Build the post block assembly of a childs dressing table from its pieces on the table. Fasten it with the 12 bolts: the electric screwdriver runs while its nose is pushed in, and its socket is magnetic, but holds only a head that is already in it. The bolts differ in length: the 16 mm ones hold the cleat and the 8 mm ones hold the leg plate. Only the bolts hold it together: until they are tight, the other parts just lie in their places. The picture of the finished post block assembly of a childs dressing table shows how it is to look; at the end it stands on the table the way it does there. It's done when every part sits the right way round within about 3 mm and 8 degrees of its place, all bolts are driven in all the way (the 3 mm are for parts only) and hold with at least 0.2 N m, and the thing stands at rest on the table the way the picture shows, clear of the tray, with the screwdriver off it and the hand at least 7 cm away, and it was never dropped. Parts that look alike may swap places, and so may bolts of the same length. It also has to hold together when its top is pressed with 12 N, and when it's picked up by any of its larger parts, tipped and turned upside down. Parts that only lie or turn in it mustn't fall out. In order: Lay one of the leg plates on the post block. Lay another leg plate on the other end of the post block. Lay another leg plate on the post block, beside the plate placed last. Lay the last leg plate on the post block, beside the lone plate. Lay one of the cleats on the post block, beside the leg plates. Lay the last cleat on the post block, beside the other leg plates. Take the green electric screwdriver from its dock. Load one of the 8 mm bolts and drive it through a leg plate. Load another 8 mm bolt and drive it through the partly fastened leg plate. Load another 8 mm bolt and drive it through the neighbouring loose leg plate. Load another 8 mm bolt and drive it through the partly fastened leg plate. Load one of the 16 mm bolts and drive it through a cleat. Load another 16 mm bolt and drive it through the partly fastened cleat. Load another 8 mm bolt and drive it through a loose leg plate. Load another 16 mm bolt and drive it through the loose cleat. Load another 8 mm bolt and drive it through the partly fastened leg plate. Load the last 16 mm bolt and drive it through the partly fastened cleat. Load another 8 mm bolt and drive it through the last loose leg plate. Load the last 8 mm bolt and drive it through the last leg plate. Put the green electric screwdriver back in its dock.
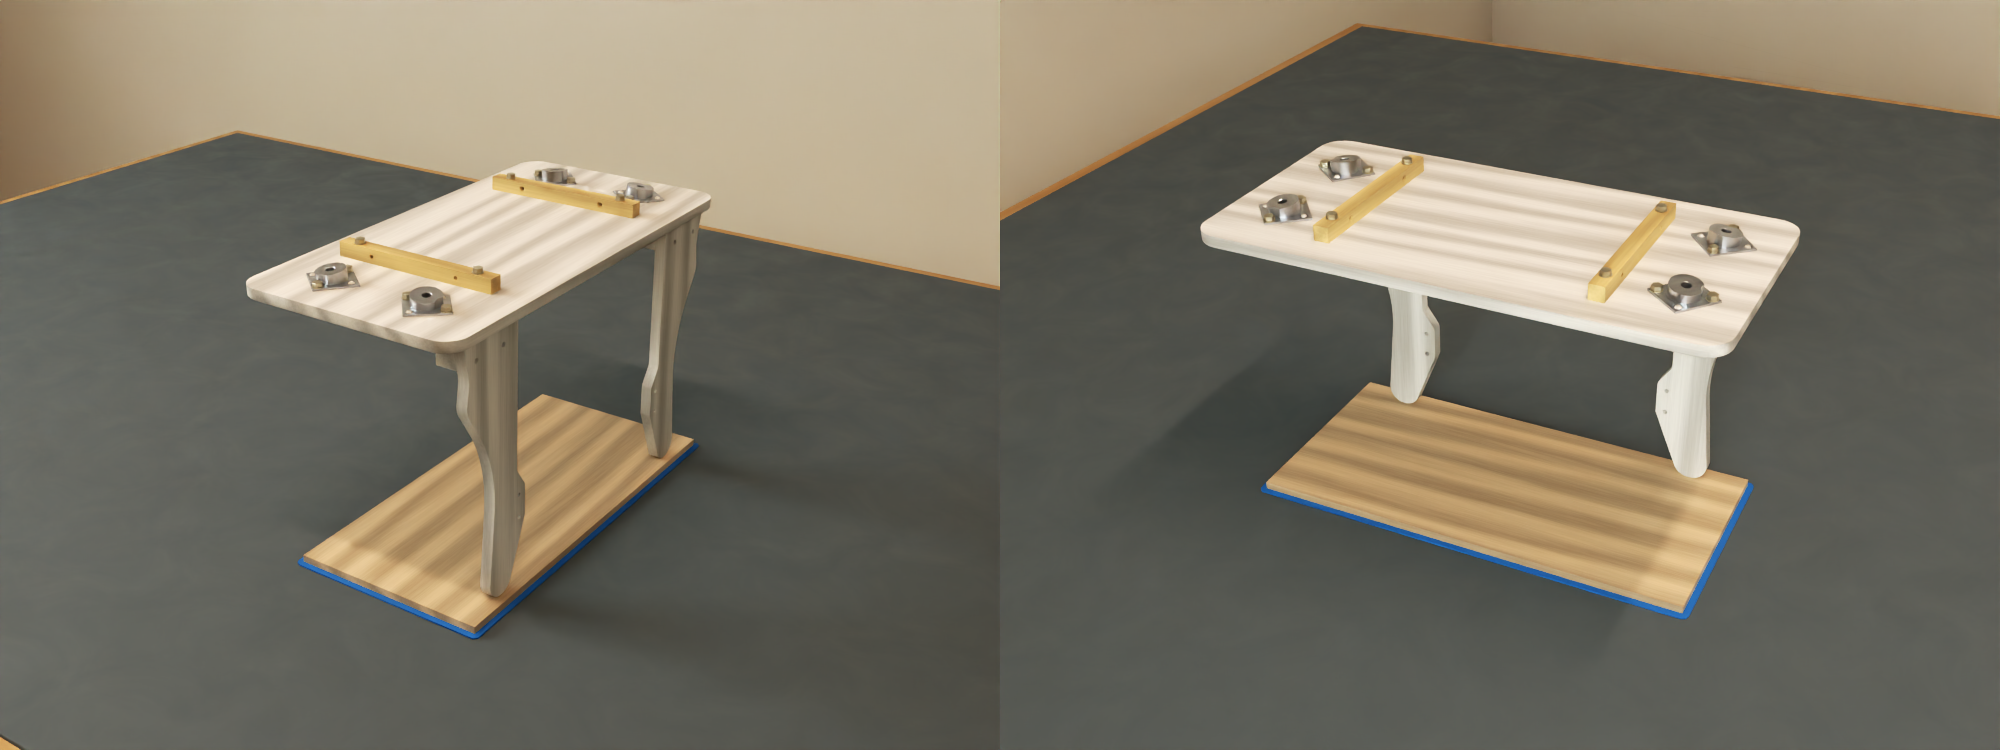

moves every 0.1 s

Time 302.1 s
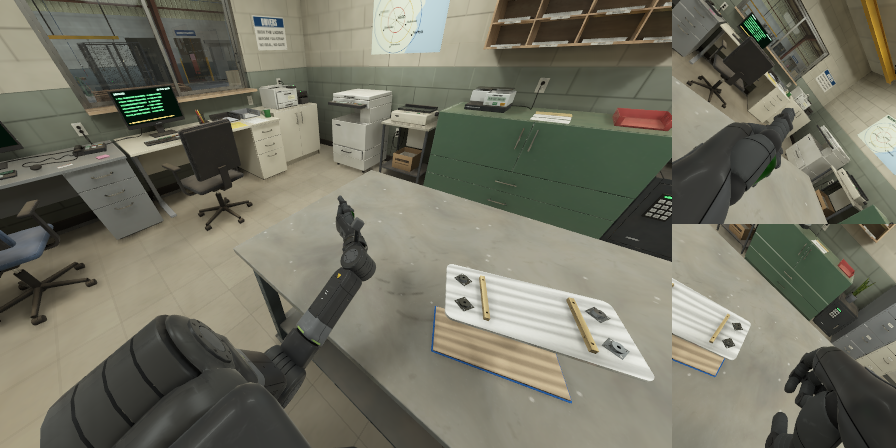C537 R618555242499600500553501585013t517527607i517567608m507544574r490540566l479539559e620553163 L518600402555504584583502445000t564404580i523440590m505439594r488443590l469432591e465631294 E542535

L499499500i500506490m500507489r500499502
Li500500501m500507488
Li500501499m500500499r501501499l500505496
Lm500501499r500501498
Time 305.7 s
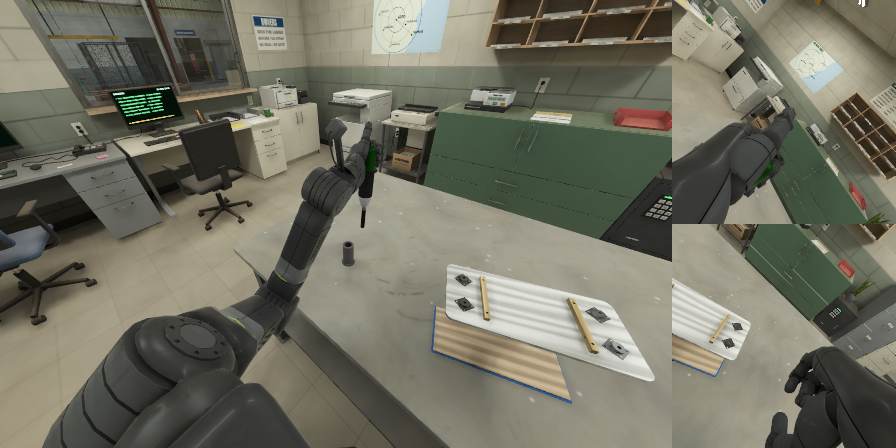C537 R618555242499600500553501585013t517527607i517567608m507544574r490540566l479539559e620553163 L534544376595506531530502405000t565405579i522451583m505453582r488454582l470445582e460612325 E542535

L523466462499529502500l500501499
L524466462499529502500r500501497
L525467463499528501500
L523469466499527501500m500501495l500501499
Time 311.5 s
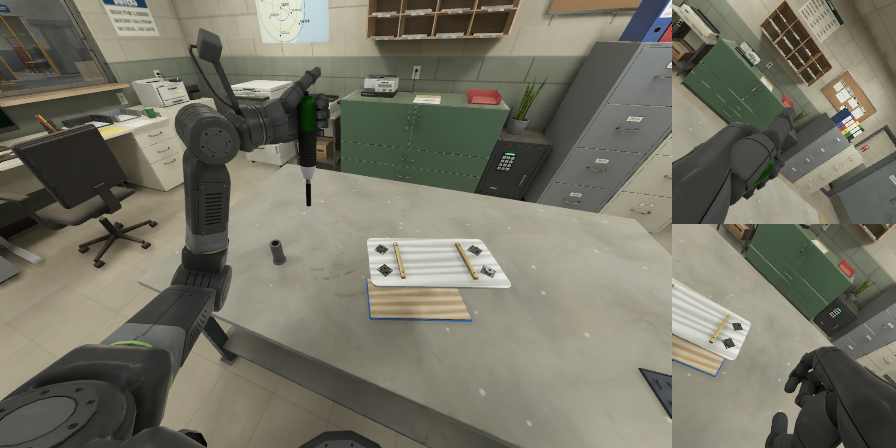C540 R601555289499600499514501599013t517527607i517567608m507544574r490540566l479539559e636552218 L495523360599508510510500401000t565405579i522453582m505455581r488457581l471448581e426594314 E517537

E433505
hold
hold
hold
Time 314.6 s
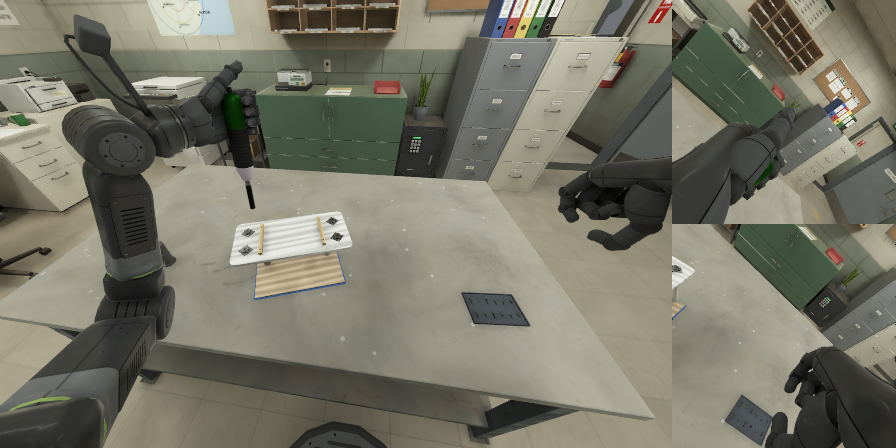C541 R589554306499600499496501600013t517527607i517567608m507544574r490540566l479539559e632552243 L472522356596508528528500404000t565405579i521453582m505455582r489457581l471448581e408594300 E507538

B499437500
B499440500
B499442500
B499448500
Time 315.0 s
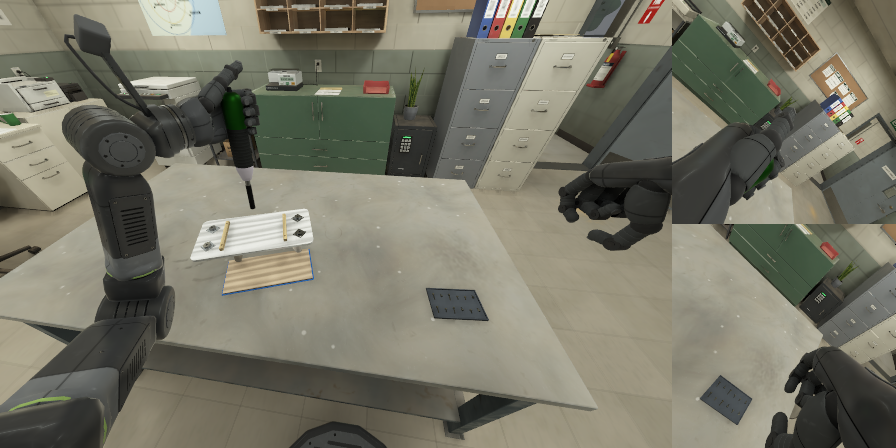C541 R589554306499600499496501600013t517527607i517567608m507544574r490540566l479539559e633552242 L472522356596508528528500404000t565405579i521453582m505455582r489457581l471448581e408594300 E507538

R498498499 B499453500
B499459499
B499466500
B499473500
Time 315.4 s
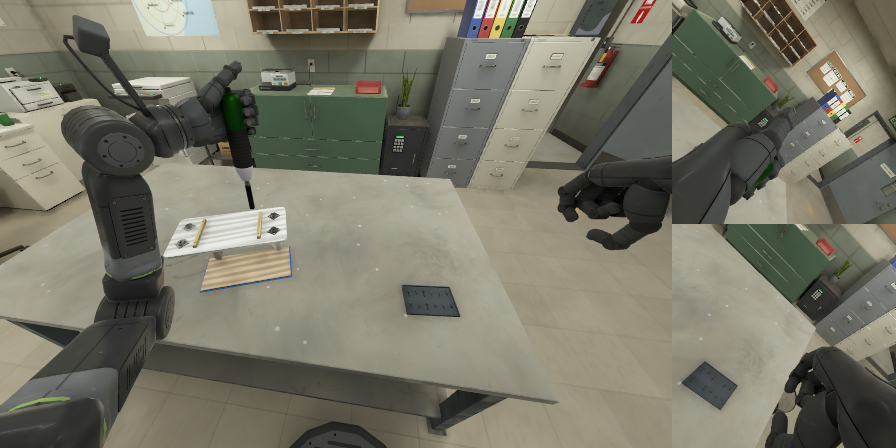C541 R589554306499600499496501600013t517527607i517567608m507544574r490540566l479539559e634552243 L471522356596508528528500404000t565405579i521453582m505455582r489457581l471448581e409594300 E507538

B500481500
B500489500
hold
hold
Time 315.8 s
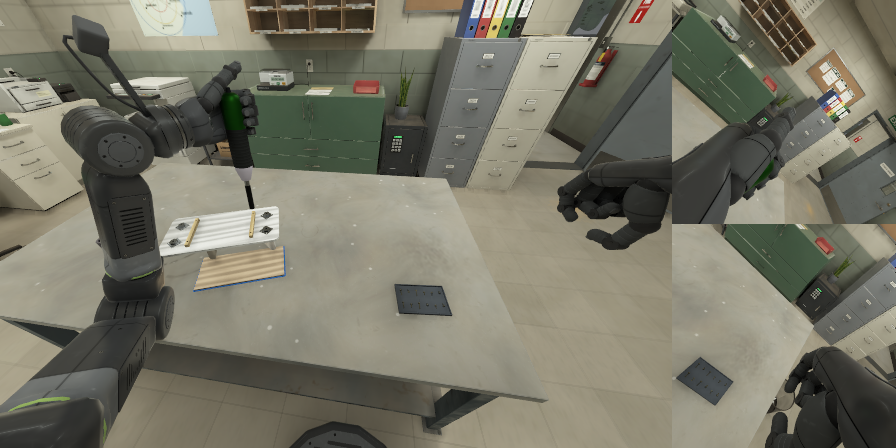C541 R589554306499600499496501600013t517527607i517567608m507544574r490540566l479539559e635552243 L471522356596508528528500404000t565405579i521453582m505455582r489457581l471448581e411594300 E507538

hold
hold
hold
hold
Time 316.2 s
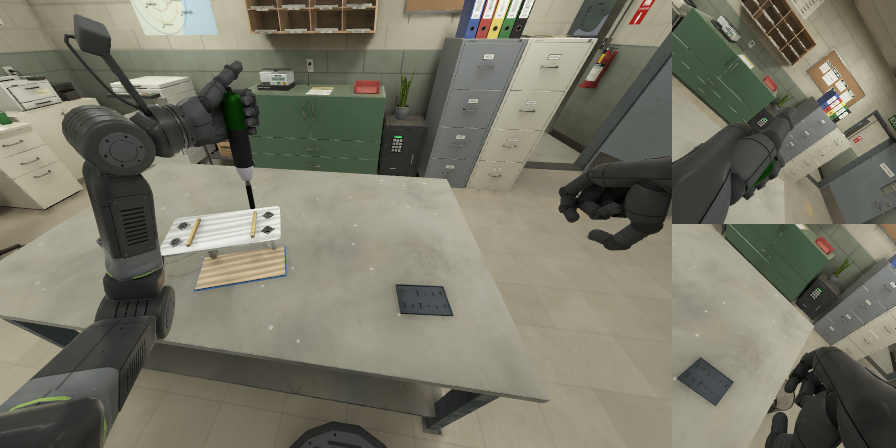C541 R589554306499600499496501600013t517527607i517567608m507544574r490540566l479539559e636552242 L472522356596508528528500404000t565405579i521453582m505455582r489457581l471448581e412594300 E507538

hold
hold
hold
hold
hold
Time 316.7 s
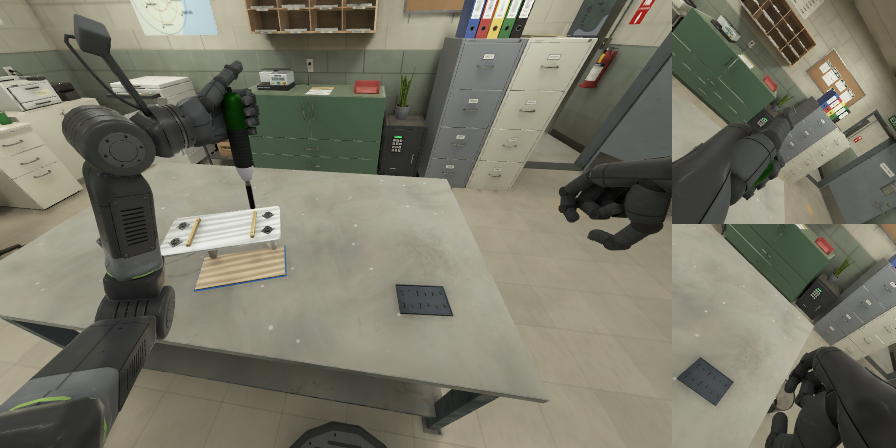C541 R589554306499600499496501600013t517527607i517567608m507544574r490540566l479539559e636552242 L472522356596508528528500404000t565405579i521453582m505455582r489457581l471448581e412594300 E507538

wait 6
Li500500498m500500498r500500498l500501498
Li500501497m500500497r500500497
Ll500502498
Li501501494m500500495r500501496l500501499
hold
Lm500500495
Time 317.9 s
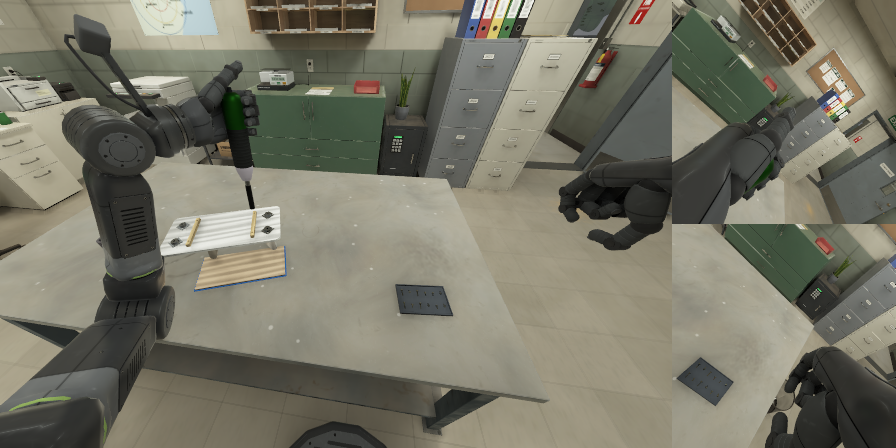C541 R589554306499600499496501600013t517527607i517567608m507544574r490540566l479539559e636552242 L472522356596508528528500404000t565405579i522454582m505456581r489458580l470449581e412594300 E507538

Lm500500495r500501496
hold
hold
Lm500500495
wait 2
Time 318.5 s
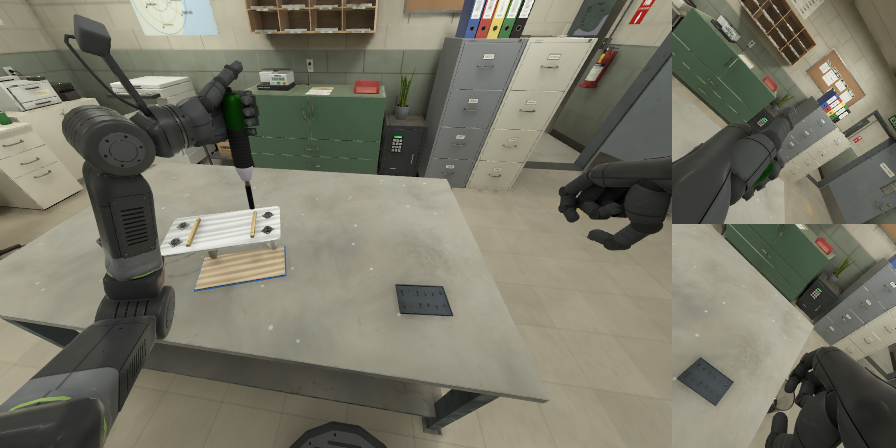C541 R589554306499600499496501600013t517527607i517567608m507544574r490540566l479539559e636552242 L472522356596508528528500404000t565405579i522454582m505456581r489458580l470449580e412594300 E507538

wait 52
R499501501
R498504505500499499500
R495510510499498498500e496508513
R492517516499498497500e494514520
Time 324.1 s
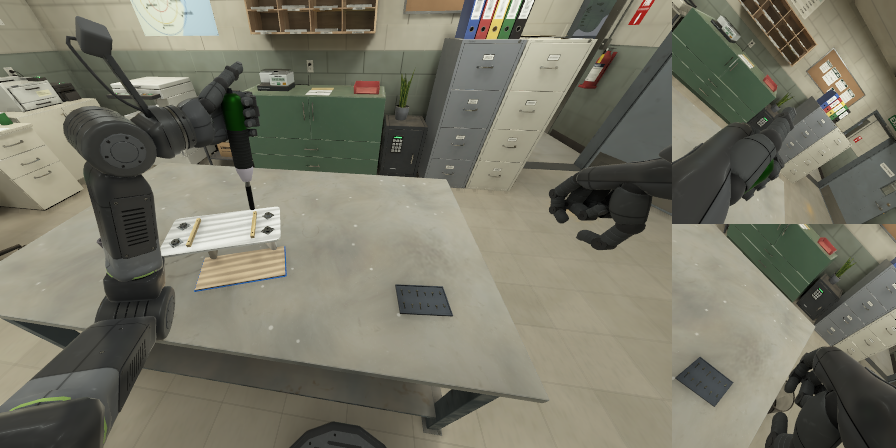C540 R588557309500600498494502600013t517527607i517567608m507544574r490540566l479539559e636554244 L472523357596508528528500404000t565405579i522454582m505456581r489458580l470449580e412594300 E507538

R490524521499497496500e491520525
R488530524498497496500e489527528
R485535525498497497500e485533530
R482542525498497497500e481540528
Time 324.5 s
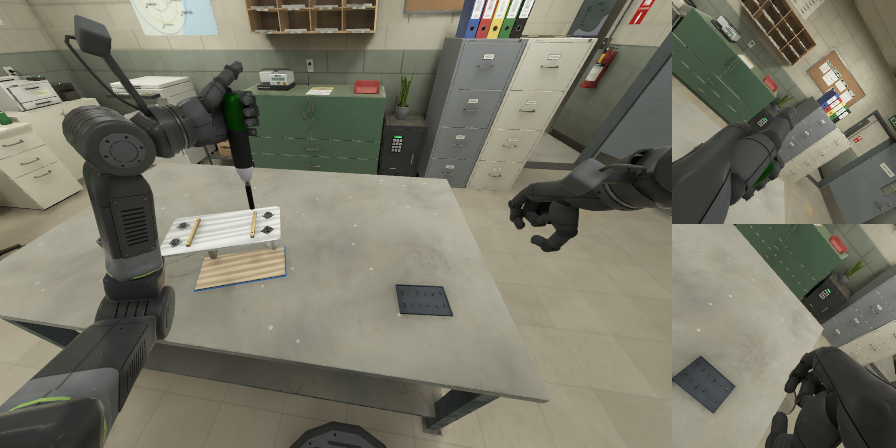C541 R585568317505600496491505600013t517527607i517567608m507544574r490540566l479539559e631563255 L472522356596508528528500404000t565405579i522454582m505456581r489458580l470449580e412594300 E507538

R480548523498497498500e477547525
R478552519497498499500e473552520
R478556515497500501500e470556515
R478557511496501501500e467557508
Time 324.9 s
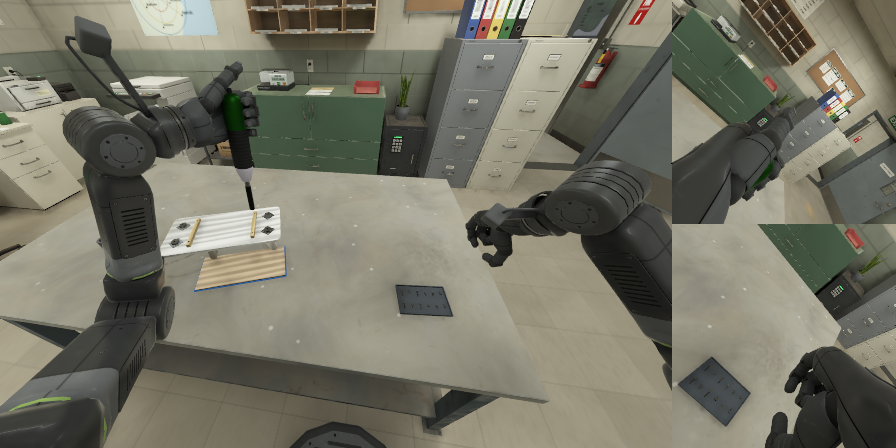C541 R577588326506600492489509599013t517527607i517567608m507544574r490540566l479539559e621583263 L472523356596508528528500404000t565405579i522454582m505456581r489458580l470449580e412594299 E507538

R480557505496502502500e466556501
R481554499495503502500e465552495
R483551495495504502500e467547491
R485546493495504502500e468540488
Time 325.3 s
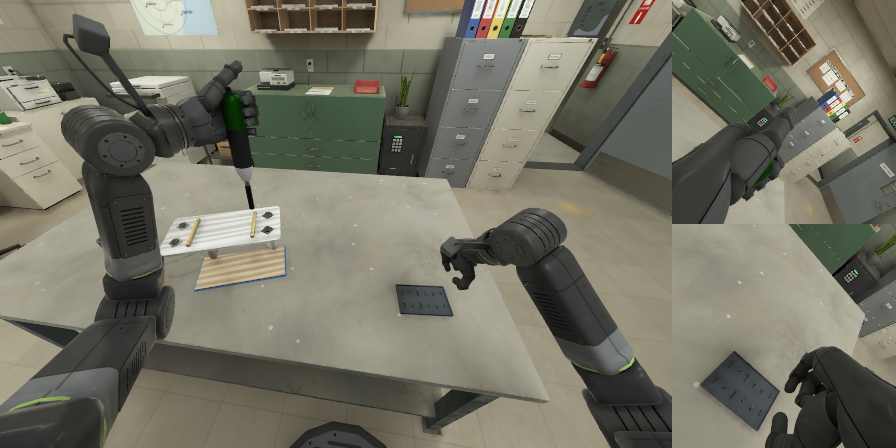C541 R568612326502599484493516598013t517527607i517567608m507544574r490540566l479539559e608603262 L472522356596508528528500404000t565405579i522454582m505456581r489458580l470449580e412594299 E507538

R489538491495504502500e473533487
R492530491495504501500e478525488
R495520492
R497511495498501500500e491509495
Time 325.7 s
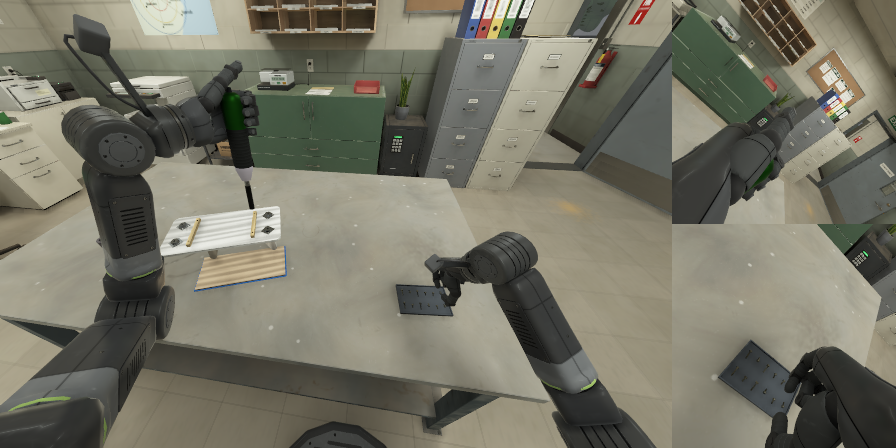C541 R565623323500598478497522598013t517527607i517567608m507544574r490540566l479539559e599614257 L472522356596508528528500404000t565405579i522454582m505456581r489458580l470449580e412594300 E507538

hold
hold
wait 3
R500499499t500498500i500502500
R500502499t499493500i499507500
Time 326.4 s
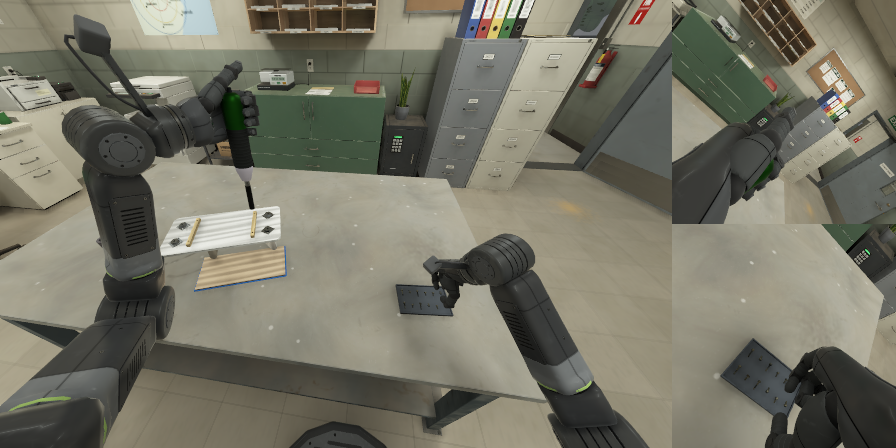C541 R565623323499597478497522597015t517526607i517568608m507544574r490540566l479539559e598615257 L472522356596508528528500404000t565405579i522454582m505456581r489458580l470449580e412594300 E507538

R500505499t500498500i500502500
R500512499t499495500i499505500
R500517499t500498500i500502500
R501522498501500500500t499493501i499507500
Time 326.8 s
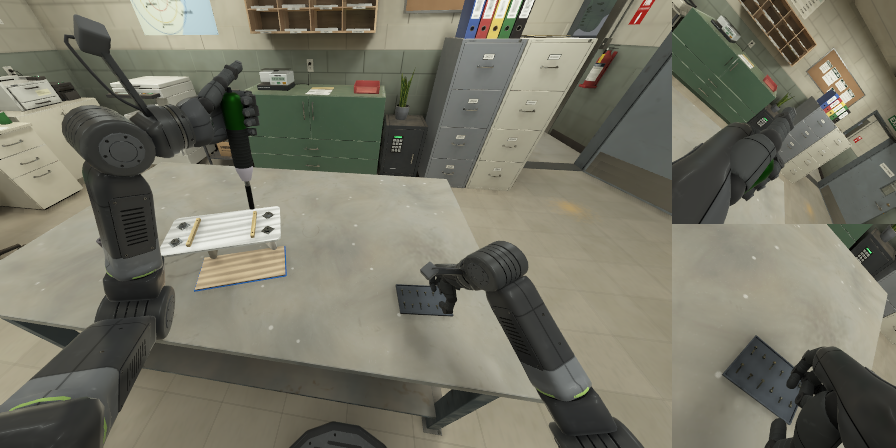C541 R565629323499597478497522597023t517520607i516573608m507544574r490540566l479539559e598616254 L472522356596508528528500404000t565405579i522454582m505456581r489458580l470449580e412594300 E507538

R501524498t500498500i500501499
R500524498t499494502i499505502
R500522499t499491509i499510511
R500517499t499488515i499511516
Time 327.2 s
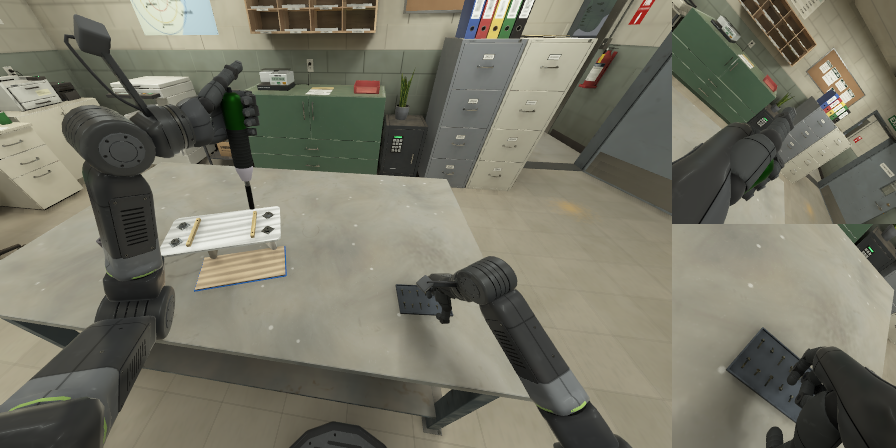C541 R565638323499598478497522598037t516511614i515584616m507544574r490540566l479539559e598619249 L472522356596508528528500404000t565405579i522454582m505456581r489458580l470449580e412594300 E507538

R500511499t499491513i500506511
R500504499t499495506i500503504
R500501499i500502501
hold
